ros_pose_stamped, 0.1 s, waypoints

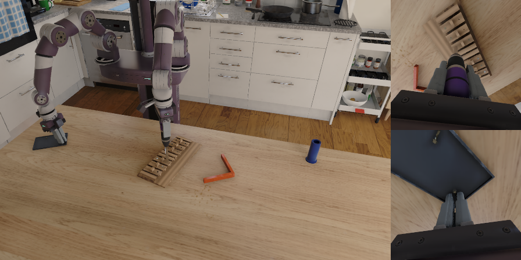R 452 -272 19, 3 21 -98, -99 16 0, 8. L 492 263 186, -1 0 -100, -83 -55 0, 35. Base. Camera 1396 602 876, -79 -19 -58, -23 97 0
right_pose: {position: {x: 0.4522, y: -0.2720, z: 0.0188}, orientation: {x: -0.645, y: 0.757, z: 0.068, w: 0.080}}
right_gripper: {position: 0.0080}
left_pose: {position: {x: 0.4918, y: 0.2633, z: 0.1864}, orientation: {x: 0.881, y: -0.474, z: -0.002, w: 0.001}}
left_gripper: {position: 0.0350}
base: {forward: 0.0000, left: 0.0000, turn_left: 0.000}

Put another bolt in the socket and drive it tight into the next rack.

right_pose: {position: {x: 0.4523, y: -0.2718, z: 0.0187}, orientation: {x: -0.645, y: 0.757, z: 0.068, w: 0.080}}
right_gripper: {position: 0.0090}
left_pose: {position: {x: 0.4920, y: 0.2637, z: 0.1859}, orientation: {x: 0.878, y: -0.478, z: 0.001, w: 0.000}}
left_gripper: {position: 0.0256}
base: {forward: 0.0001, left: -0.0005, turn_left: 0.000}
